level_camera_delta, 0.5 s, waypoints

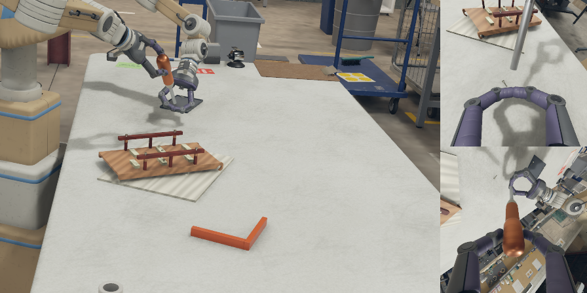R -107 512 1905, 61 52 59, -16 -65 74, 29, tips 0 -24 145, 0 21 146. L -77 689 2042, -20 65 -74, -98 -21 8, 0, tips 0 5 129, 0 -4 130. Base. Camera 739, 3 36 93, 100 -9 0

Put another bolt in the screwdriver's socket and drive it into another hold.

R497477480498499501485t500524490i500466482 L500500500500500500508t500508501i500492501 B500500500
